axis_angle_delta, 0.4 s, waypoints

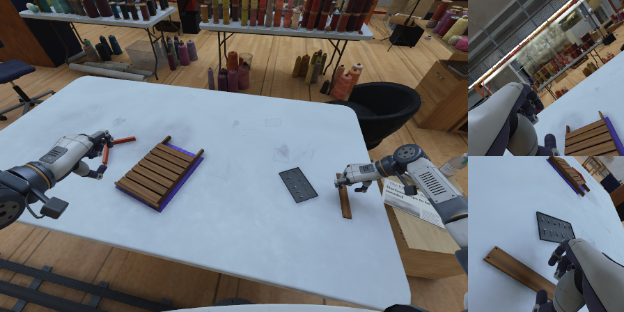R 495 -451 35, 0 1 -100, 26 97 1, 27, tips 16 18 107, 16 76 107, 6 44 74, -10 40 66, -21 39 59. L 469 300 301, 54 -20 -82, -77 28 -57, 27, tips 16 -18 106, 16 -76 107, 6 -43 75, -10 -40 66, -21 -39 59. Base. Head -3 49. Camera 128 -4 685, 65 -3 -76, -5 -100 0

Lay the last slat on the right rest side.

right position: -0.2 0.3 -3.8; rotation: -1.00 0.08 0.03 0.4; gripper: 2.7; thumb: 0.0 -0.1 -0.1; index: 0.0 0.0 0.0; middle: 0.0 0.0 0.0; ring: 0.0 0.0 0.0; little: 0.0 0.0 0.0
left position: 0.0 0.0 0.0; gripper: 2.7; thumb: 0.0 0.0 0.0; index: 0.0 0.0 0.0; middle: 0.0 0.0 -0.1; ring: 0.0 0.0 0.0; little: 0.0 0.0 0.0
base: 0.0 0.0 0.0
